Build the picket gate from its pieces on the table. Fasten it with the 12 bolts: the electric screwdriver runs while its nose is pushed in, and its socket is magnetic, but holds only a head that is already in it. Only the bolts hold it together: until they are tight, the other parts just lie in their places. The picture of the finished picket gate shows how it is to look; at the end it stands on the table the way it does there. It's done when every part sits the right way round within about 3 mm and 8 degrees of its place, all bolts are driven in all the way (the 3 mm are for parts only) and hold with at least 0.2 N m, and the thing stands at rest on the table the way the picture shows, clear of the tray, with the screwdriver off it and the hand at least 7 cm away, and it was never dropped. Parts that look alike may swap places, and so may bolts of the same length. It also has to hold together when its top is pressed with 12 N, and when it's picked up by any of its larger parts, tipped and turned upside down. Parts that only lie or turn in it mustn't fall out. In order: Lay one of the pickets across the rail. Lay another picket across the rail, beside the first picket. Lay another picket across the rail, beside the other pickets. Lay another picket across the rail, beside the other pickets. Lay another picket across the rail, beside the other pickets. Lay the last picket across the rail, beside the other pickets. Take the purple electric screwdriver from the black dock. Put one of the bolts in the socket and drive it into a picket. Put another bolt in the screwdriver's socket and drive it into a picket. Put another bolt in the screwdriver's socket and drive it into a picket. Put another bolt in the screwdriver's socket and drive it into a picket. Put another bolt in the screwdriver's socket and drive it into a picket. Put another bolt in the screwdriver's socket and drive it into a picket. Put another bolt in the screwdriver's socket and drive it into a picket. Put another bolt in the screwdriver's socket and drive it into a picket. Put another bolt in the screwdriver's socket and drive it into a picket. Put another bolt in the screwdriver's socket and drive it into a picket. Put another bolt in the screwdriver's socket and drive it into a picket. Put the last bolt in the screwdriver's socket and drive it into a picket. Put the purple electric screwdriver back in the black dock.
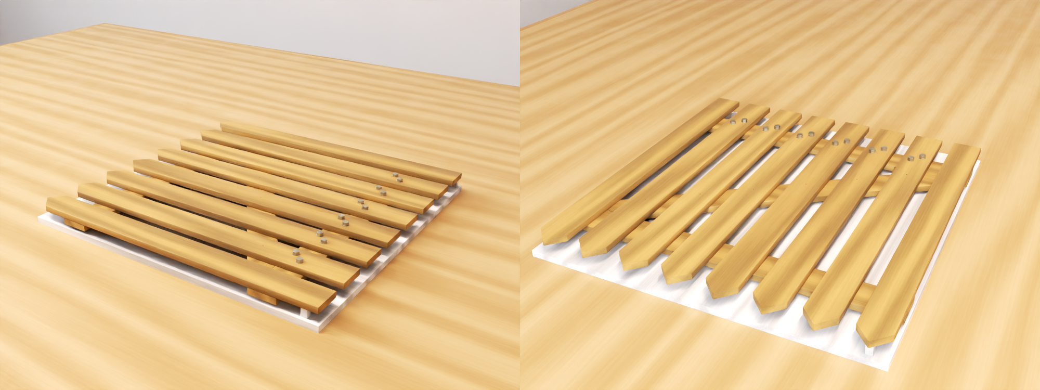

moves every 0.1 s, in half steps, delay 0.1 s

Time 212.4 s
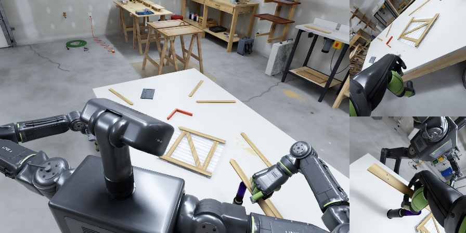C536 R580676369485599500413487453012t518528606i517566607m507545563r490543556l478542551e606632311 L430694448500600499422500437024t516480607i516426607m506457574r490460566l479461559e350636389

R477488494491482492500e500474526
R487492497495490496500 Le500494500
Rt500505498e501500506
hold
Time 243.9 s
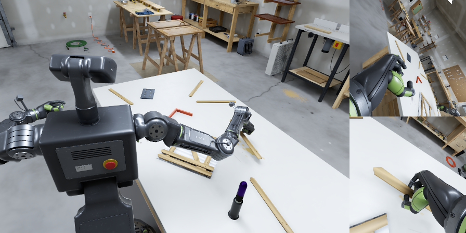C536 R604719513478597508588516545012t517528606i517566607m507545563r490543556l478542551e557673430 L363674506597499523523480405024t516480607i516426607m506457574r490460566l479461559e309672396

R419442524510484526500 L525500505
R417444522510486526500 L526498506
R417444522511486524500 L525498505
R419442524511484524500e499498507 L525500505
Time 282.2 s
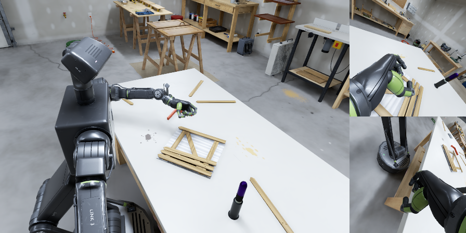C536 R520727306508599491452512587023t517521606i516574608m506544574r490540566l479539560e462661305 L528684504534533412407498463024t516480607i516425607m506457574r490460566l479461559e414681551

R501508480508494506500 L495472532464510506500
R501508480506494508500 L496472530467510506500
R500506484505494507500 L497476529471510507500
R499504489503496505500 L498482522478510505500
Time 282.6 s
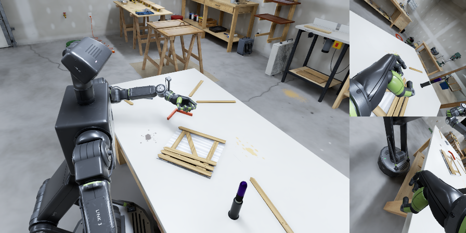C536 R520730301502600498448503585023t517521606i516574608m506544574r490540566l479539560e470666310 L527677511526507404405484473024t516480607i516425607m506457574r490460566l479461559e416685548

R498502493503498503500 L497488513486508504500
R498500499502498501500 L496492505
L497496503498500499500
hold
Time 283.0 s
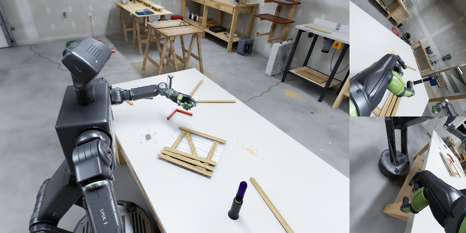C536 R520730300500600500446500584023t517521606i516574608m506544574r490540566l479539560e473667312 L526675513522500402404480479024t516480607i516425607m506457574r490460566l479461559e417686547

hold
hold
L497498500 B500497504
B500492514
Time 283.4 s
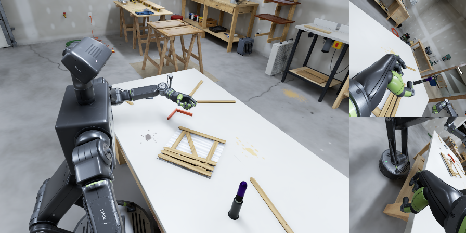C536 R520730300500600500446500584023t517521606i516574608m506544574r490540566l479539560e473667312 L526675513522499403404480478024t516480607i516425607m506457574r490460566l479461559e417686547

B499484527
B499476540
B500469551
B500463561
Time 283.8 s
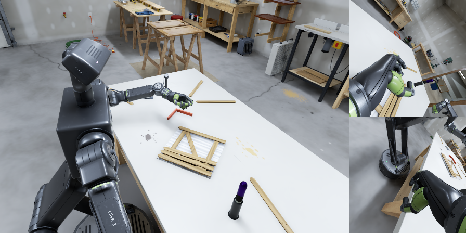C536 R530730302500600499440501580023t517521606i516574608m506544574r490540566l479539560e482667310 L521675516529499404406480471024t516480607i516425607m506457574r490460566l479461559e410686540

R501500498 B500459568
B500456573
B501455576
B501454577
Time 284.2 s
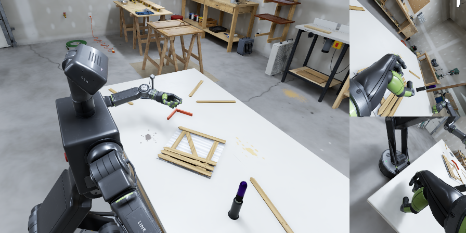C536 R558730309500600500425500567023t517521606i516574608m506544574r490540566l479539560e509667308 L507675517548499412414480453024t516480607i516425607m506457574r490460566l479461559e393686520

B500455576
B500457571
B500461565
B500466557
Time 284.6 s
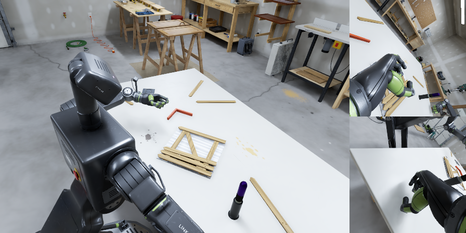C536 R587730325500600500412500548023t517521606i516574608m506544574r490540566l479539560e540667313 L490675515566500425426480435024t516480607i516425607m506457574r490460566l479461559e378686493

B500472547
B500479536
B499486523
B499494511
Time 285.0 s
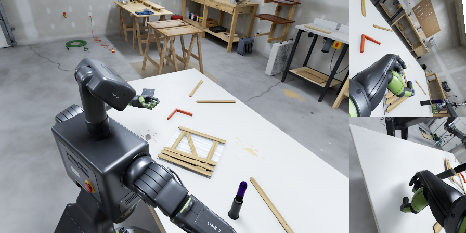C536 R603730339500600500406500535023t517521606i516574608m506544574r490540566l479539560e558667320 L480675513576500436437480425024t516480607i516425607m506457574r490460566l479461559e372686475

B498496508
B494493516
B488487529
L501494493500500500500 B484480542
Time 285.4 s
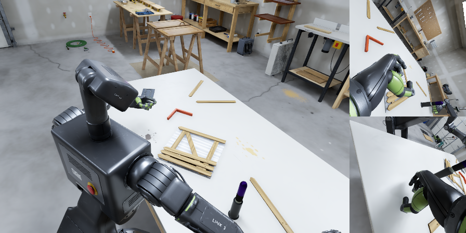C536 R606730343500600500405500531023t517521606i516574608m506544574r490540566l479539560e562667321 L476675513579499439440480423024t516480607i516425607m506457574r490460566l479461559e370686469

B480474553
B477470562
B474467569
L500500500 B473465574
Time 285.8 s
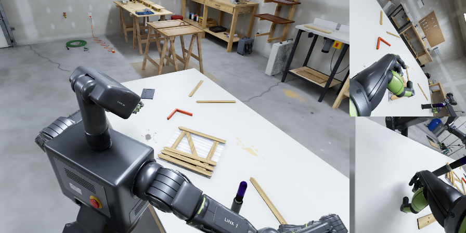C536 R614730356500600500401500514023t517521606i516574608m506544574r490540566l479539560e576667329 L456675500588499453454480413024t516480607i516425607m506457574r490460566l479461559e359686435

B473464576
B473463576
B473464574
B474466571
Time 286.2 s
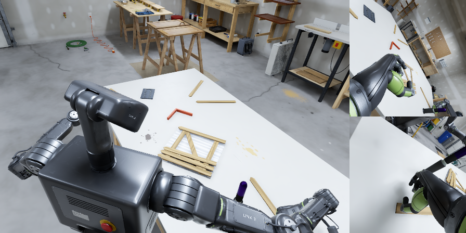C536 R620730374500600500400500494023t517521606i516574608m506544574r490540566l479539560e587667338 L437675483596499472472480406024t516480607i516425607m506457574r490460566l479461559e355686405

B476470564
B480474555
B484479544
B488484533
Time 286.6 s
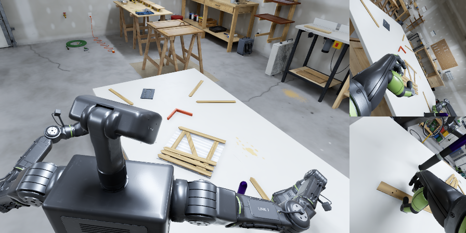C536 R623730391500600500403500475023t517521606i516574608m506544574r490540566l479539560e597667350 L422674463600499491491480402024t516480607i516425607m506457574r490460566l479461559e356686371

B492491520
hold
hold
hold
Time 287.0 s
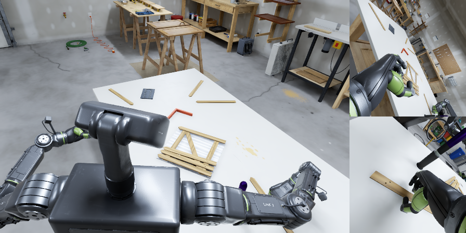C536 R623730398500600500405500468023t517521606i516574608m506544574r490540566l479539560e600667355 L418674456600499498498480402024t516480607i516425607m506457574r490460566l479461559e358686359

hold
hold
hold
hold
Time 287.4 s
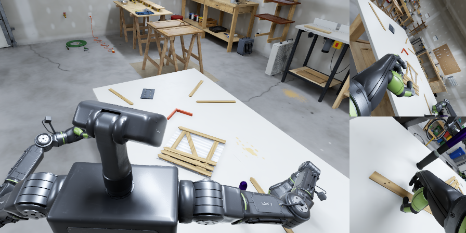C536 R623730398500600500405500468023t517521606i516574608m506544574r490540566l479539560e600667355 L418675457600499497497480402024t516480607i516425607m506457574r490460566l479461559e358686359

hold
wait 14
R498498499
R498500499
R498504499
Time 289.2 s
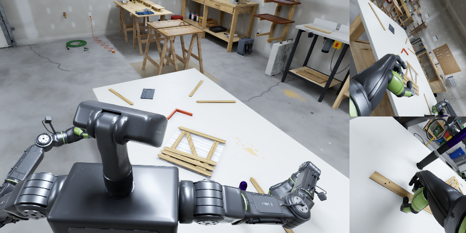C536 R623730398500600500405500468023t517521606i516574608m506544574r490540566l479539560e600667355 L418675457600499497497480402024t516480607i516425607m506457574r490460566l479461559e358686359

R498508496
R498508496
R498508496
R500508497
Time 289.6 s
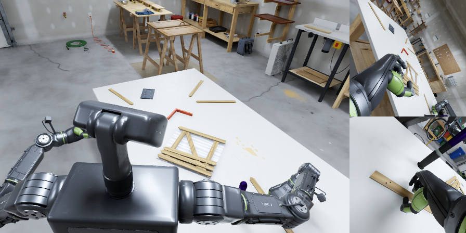C536 R623732397500600500405500468023t517521606i516574608m506544574r490540566l479539560e599667355 L418675457600499497497480402024t516480607i516425607m506457574r490460566l479461559e358686359

R500508497
R500508497
R498510496
R497510497
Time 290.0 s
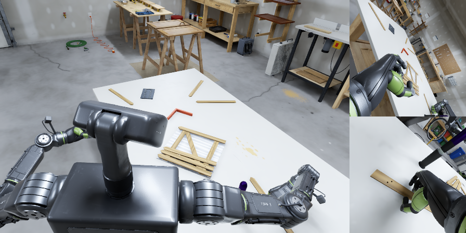C536 R623734397500600500405500468023t517521606i516574608m506544574r490540566l479539560e599668356 L418675457600499497497480402024t516480607i516425607m506457574r490460566l479461559e358686359

R498510499
R498508499
R498508499
R498508499
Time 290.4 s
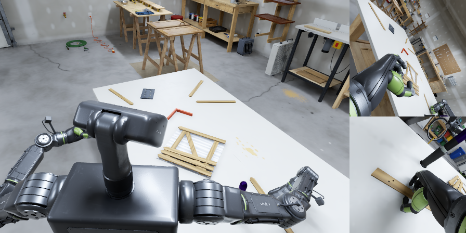C536 R623737397500600500405500468023t517521606i516574608m506544574r490540566l479539560e598669356 L418675457600499497497480402024t516480607i516425607m506457574r490460566l479461559e358686359

R500508500
R498496499
R498496499t499499500i500499501
hold
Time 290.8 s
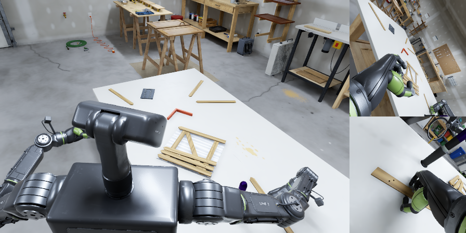C536 R623738397500600500405500468023t517521606i516574607m506544574r490540566l479539560e598670357 L418675456600499497497480402024t516480607i516425607m506457574r490460566l479461559e358686359

hold
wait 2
Rt501504500i501496500
hold
Ri500497500
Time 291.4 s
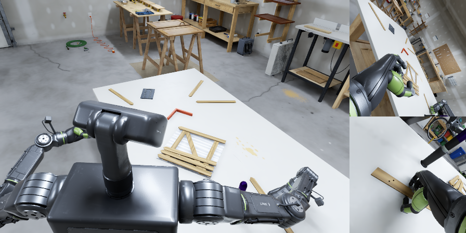C536 R623738397500600500405500468022t516521606i517572608m506544574r490540566l479539560e598670357 L418675457600499497497480402024t516480607i516425607m506457574r490460566l479461559e358686359

Rt500501500r500500499
R498500499t500503499i500497499m500500498r500500498l500501498
R500502500t500505499i501494498m500500497r500500497l501500497
R500502500t500503499i500496499m500500497r500500497l501500497
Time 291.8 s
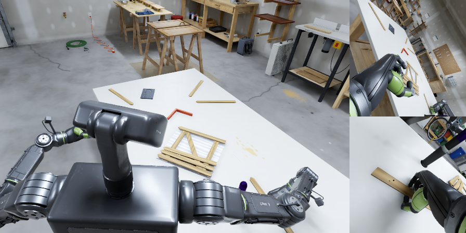C536 R623738397500600500405500469014t517526605i517567606m506544572r490540564l479539558e598670357 L418675457600499497497480402024t516480607i516425607m506457574r490460566l479461559e358686359

Rt501504499i501496499m500500497r500500497l501500497
Rm500500497r500500497
R498502499t501505499i501495499m500500497r500500497l500500498
Rm500500497r500500497l500500498
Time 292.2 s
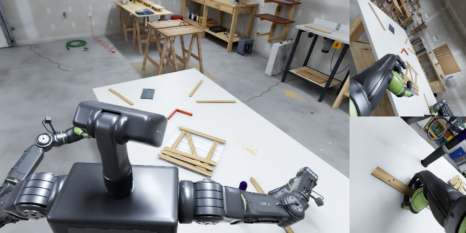C536 R623738397500600500405500468012t517528605i518566606m506544569r490540561l479539555e598670357 L418675457600499497497480402024t516480607i516425607m506457574r490460566l479461559e358686359

Rm500500497l500500498
R497504497m500500497r500501497l500501498
Rm501500497
Rl500501499
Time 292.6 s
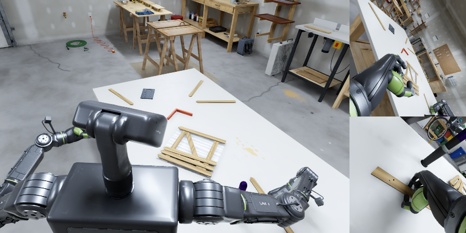C536 R623738397500600500405500468012t517528606i518566607m506544565r490541557l479540552e598670357 L418675457600499497497480402024t516480607i516425607m506457574r490460566l479461559e358686359

Rm500501498r499501499l500501499
hold
Rr500501499l500501499
Rr500502499
Re493516499
hold
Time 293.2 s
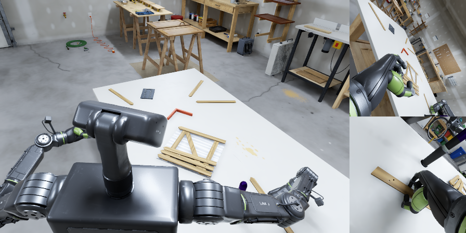C536 R623738397500600500405500468012t517528606i518566607m506545563r490543556l478542551e597671357 L418675457600499497497480402024t516480607i516425607m506457574r490460566l479461559e358686359

hold
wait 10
R497502497t500506498i501493498
R497496497t500508497i501491497 L501498498
R497488497 L504498498
